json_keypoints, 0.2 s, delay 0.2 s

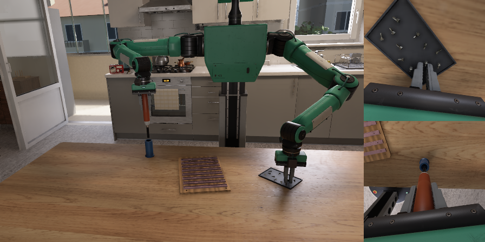R 406 -428 260, 0 0 -100, 20 -98 0, 30. L 607 215 15, 0 0 -100, 1 100 0, 8. Base. Camera 1617 -32 606, -93 -17 -32, -17 99 -4
{"right": {"points": [405.9, -428.3, 379.5, 400.9, -403.9, 259.6, 411.0, -452.4, 259.5]}, "left": {"points": [606.4, 215.2, 135.0, 606.8, 229.0, 15.0, 606.5, 201.2, 15.0]}, "base": [0.0, 0.0, 0.000]}

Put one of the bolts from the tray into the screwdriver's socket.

{"right": {"points": [407.8, -427.6, 416.5, 405.7, -417.7, 296.5, 409.8, -437.3, 296.5]}, "left": {"points": [606.2, 215.5, 133.4, 606.4, 229.8, 13.4, 606.2, 200.9, 13.4]}, "base": [-0.1, 0.1, 0.000]}
